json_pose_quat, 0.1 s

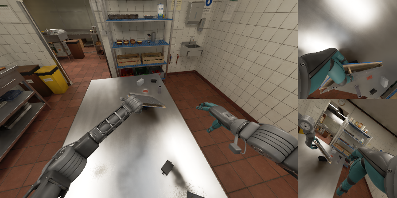R 555 -243 1106, 45 17 -88, 83 30 48, 96, tips 15 -12 123, 21 106 124, 4 106 126, -13 106 122. L 777 120 971, 96 -8 -27, 26 -9 96, 21, tips 16 -23 123, 22 -58 126, 5 -60 127, -12 -61 122. Base. Head 4 42. Camera 243 5 1501, 74 5 -67, 6 -100 0
{"right": {"position": [0.555, -0.243, 1.106], "rotation": [0.139, 0.555, 0.795, 0.203], "gripper": 0.096, "thumb": [0.015, -0.012, 0.123], "index": [0.021, 0.106, 0.124], "middle": [0.004, 0.106, 0.126], "ring": [-0.013, 0.106, 0.122]}, "left": {"position": [0.777, 0.120, 0.971], "rotation": [0.430, 0.605, 0.520, 0.424], "gripper": 0.021, "thumb": [0.016, -0.023, 0.123], "index": [0.022, -0.058, 0.126], "middle": [0.005, -0.060, 0.127], "ring": [-0.012, -0.061, 0.122]}, "base": [0.000, 0.000, 0.000], "head": [0.065, 0.733]}

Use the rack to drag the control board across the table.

{"right": {"position": [0.557, -0.243, 1.107], "rotation": [0.139, 0.555, 0.795, 0.204], "middle": [0.004, 0.105, 0.126], "ring": [-0.012, 0.106, 0.122]}, "left": {"position": [0.778, 0.120, 0.960], "rotation": [0.438, 0.595, 0.516, 0.433], "gripper": 0.006, "thumb": [0.023, -0.059, 0.108], "index": [0.019, -0.031, 0.114], "middle": [0.005, -0.043, 0.120], "ring": [-0.012, -0.053, 0.119]}}
